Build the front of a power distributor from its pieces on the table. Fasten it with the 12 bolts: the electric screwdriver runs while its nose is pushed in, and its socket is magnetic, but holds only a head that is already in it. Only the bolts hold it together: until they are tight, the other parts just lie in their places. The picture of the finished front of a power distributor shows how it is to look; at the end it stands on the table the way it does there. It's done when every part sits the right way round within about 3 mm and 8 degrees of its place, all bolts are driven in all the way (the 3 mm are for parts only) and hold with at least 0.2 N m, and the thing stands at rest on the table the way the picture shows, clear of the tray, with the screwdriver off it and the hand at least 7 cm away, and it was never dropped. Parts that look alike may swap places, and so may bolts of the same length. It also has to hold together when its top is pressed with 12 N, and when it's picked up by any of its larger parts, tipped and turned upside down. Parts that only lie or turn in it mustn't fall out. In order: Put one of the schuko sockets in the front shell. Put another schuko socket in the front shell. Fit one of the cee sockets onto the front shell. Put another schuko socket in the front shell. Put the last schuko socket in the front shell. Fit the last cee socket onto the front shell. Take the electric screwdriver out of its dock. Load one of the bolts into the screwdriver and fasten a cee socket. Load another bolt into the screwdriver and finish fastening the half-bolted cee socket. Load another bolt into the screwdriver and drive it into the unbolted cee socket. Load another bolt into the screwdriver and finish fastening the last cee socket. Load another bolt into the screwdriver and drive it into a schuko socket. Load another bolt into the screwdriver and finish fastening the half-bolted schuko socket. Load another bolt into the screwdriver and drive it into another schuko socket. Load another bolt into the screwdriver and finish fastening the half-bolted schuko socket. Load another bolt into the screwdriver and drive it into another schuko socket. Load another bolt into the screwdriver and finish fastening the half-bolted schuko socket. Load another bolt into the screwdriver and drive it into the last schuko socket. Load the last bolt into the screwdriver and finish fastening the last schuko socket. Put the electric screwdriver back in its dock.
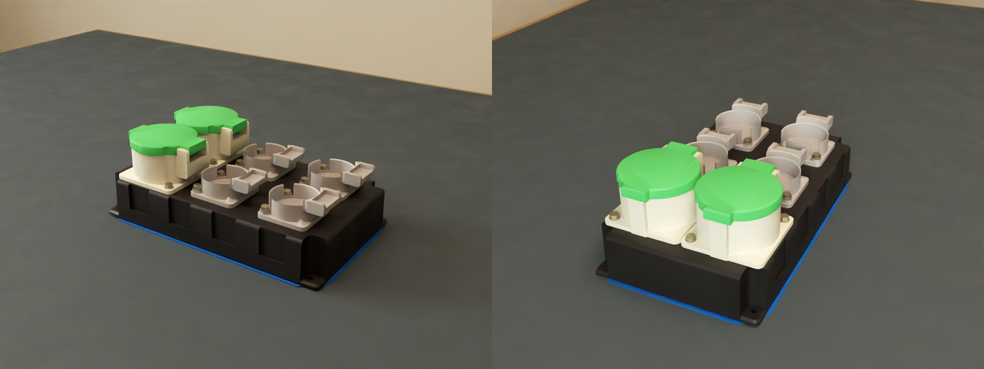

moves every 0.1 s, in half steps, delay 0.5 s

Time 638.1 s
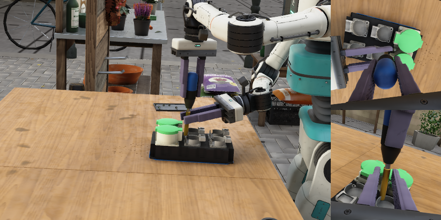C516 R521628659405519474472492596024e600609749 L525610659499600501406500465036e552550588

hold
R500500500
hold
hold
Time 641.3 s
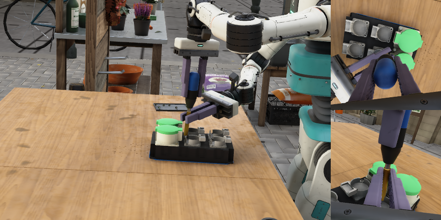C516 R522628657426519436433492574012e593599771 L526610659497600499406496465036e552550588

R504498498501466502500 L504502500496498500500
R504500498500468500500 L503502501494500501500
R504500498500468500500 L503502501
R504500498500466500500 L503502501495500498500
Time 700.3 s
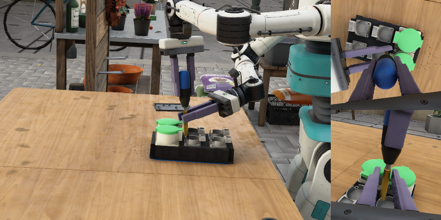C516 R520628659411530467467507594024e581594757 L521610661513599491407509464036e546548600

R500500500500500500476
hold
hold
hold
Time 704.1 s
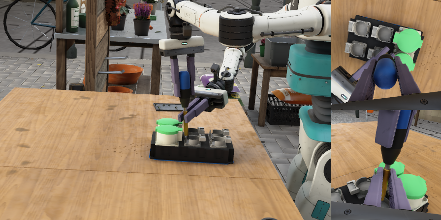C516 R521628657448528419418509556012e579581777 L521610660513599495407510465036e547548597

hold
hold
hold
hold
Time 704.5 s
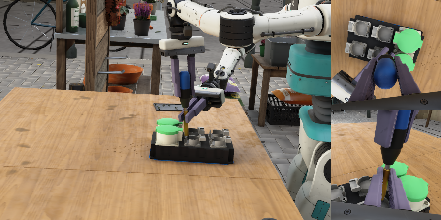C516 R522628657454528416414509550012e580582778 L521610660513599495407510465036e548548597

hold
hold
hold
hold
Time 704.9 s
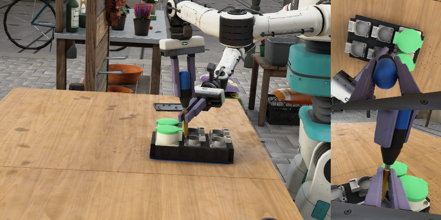C516 R522628657454528416414508550012e580582778 L521610660513599495407510465036e548548596

hold
hold
hold
hold
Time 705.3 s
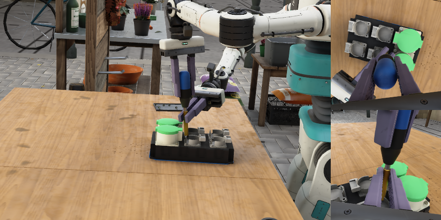C516 R522628657454528416414508550012e580582778 L521610660513599495407510465036e548548596

hold
hold
hold
hold
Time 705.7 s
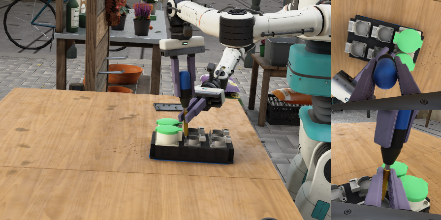C516 R522628657454528416414509550012e580582778 L521610660513599495407510465036e548548596

hold
hold
hold
hold
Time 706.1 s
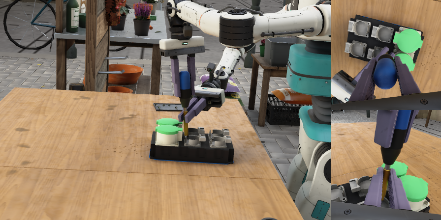C516 R522628657454528416414508550012e580582778 L521610660513599495407510465036e548548596

hold
hold
hold
hold
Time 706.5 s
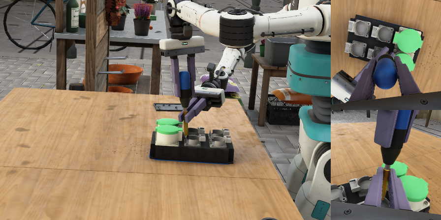C516 R522628657454528416414508550012e580582778 L521610660513599495407510465036e548548596

hold
hold
hold
hold
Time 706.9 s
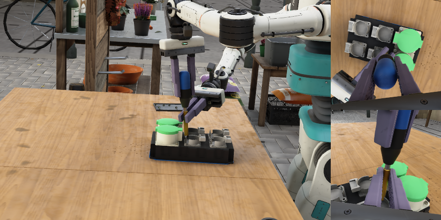C516 R522628657454528416414508550012e580582778 L521610660513599495407510465036e548548596

hold
hold
hold
hold
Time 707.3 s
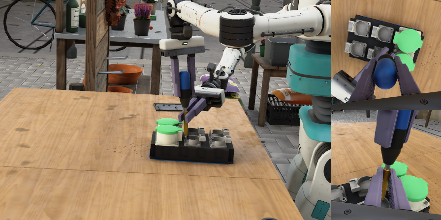C516 R522628657454528416414508550012e580582778 L521610660513599495407510465036e548548596

hold
hold
hold
hold
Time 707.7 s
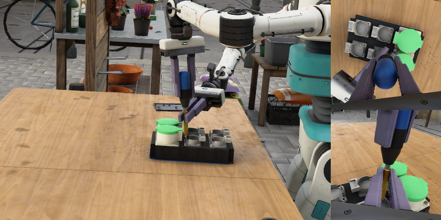C516 R522628657454528416414508550012e580582778 L521610660513599495407510465036e548548596

hold
hold
hold
R500500500500500500518
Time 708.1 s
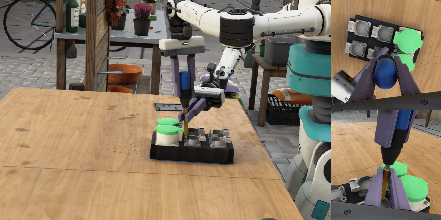C516 R522628657454528416414508550012e580582778 L521610660513599495407510465036e548548596

hold
hold
hold
R500500504 L501500497
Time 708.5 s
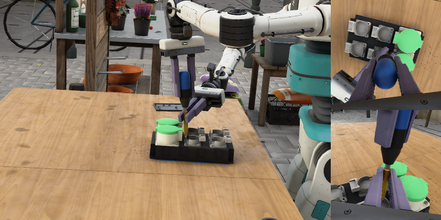C516 R522628657454528416414508550012e580582778 L521610660513599495407510465036e548548596

R504498509 L502500499501500497500
R508494516 L503500501499500498500e499494503
R512490525 L504500503499500498500
R518490531 L504500504497500499500
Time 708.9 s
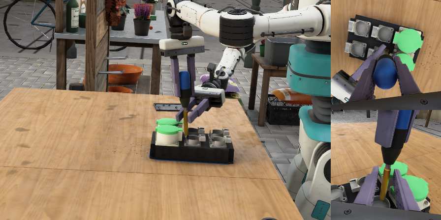C516 R522628657454528416414508550030e580582778 L521610660513599495407510465036e548548596

R520490535 L504500504496500500500
R517488534 L504500504
R516490528
R511494517
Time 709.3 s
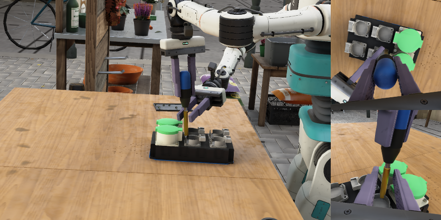C516 R523627659454528416414508550030e581581780 L521610660512599494407509465036e548548597

hold
hold
R500500500
hold
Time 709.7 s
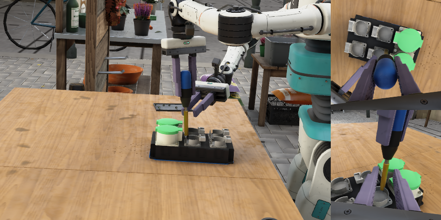C516 R527625666454528416414508550030e585579788 L522610661511599492407507464036e547547598

hold
hold
hold
hold
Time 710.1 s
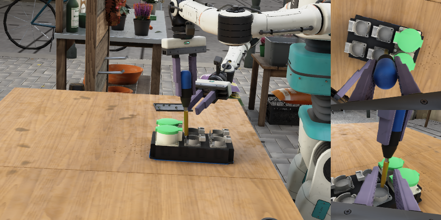C516 R528624668454528416414508550030e586578790 L522610661511599492407507464036e547547598

hold
hold
hold
hold
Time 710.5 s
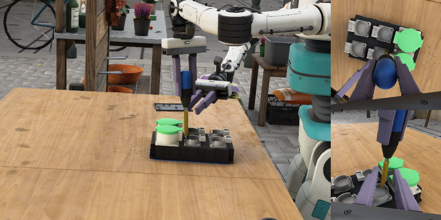C516 R528624668454528416414508550030e587578790 L522610661511599492407507464036e547547598

hold
hold
hold
hold
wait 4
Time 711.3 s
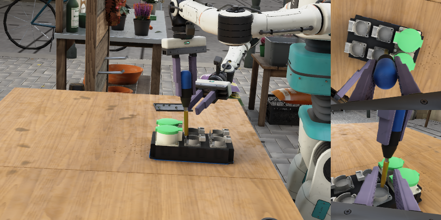C516 R528624668454528416414508550030e587578790 L522610661510599492407507464036e547547598

hold
hold
hold
hold
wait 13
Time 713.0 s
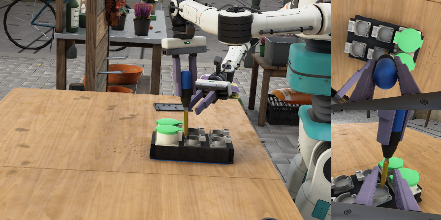C516 R528624668454528416414508550030e587578790 L522610661511599492407507464036e547547598

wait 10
R501500502500500500470
R503498505
R504496509502498499500
R497492508506494499500
R487490506511492499500
R469494495517486498500
R452498484522480496500
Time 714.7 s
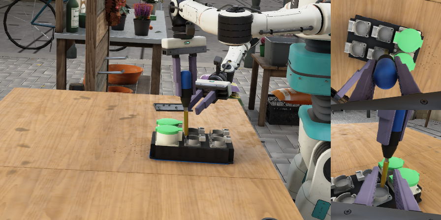C516 R528624668454528416414508550030e587578790 L522610661510599492407507464036e547547598

R440502478525476497500
R437510477527476496500
R447516479523478497500
R458520483519482497500
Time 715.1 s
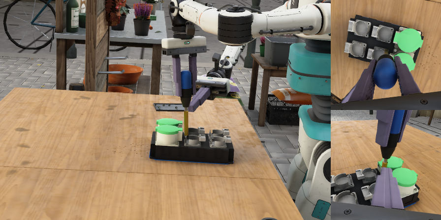C516 R527622670457532416412507547000e583572791 L522610661511599492407507464036e547547598

R475524490513490498500
R488522495
R497520499
R498512501500500500500
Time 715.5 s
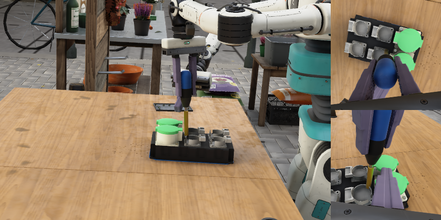C516 R515623666472548417406502533000e569557780 L522610661511599492407507464036e547547598

R500506500
hold
hold
hold
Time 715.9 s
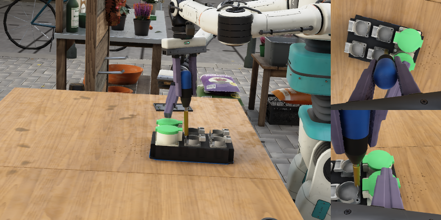C516 R509628663480556419403501524000e564557770 L522610661511599492407507464036e547547598

hold
hold
R500502500
R501508502
R501512502
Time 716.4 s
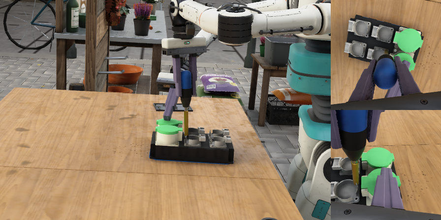C516 R509630663481556419403501524000e565558770 L522610661510599492407507464036e547547598

R502514504
R504520504
R505526506
R505532506 L502500499
R504536509
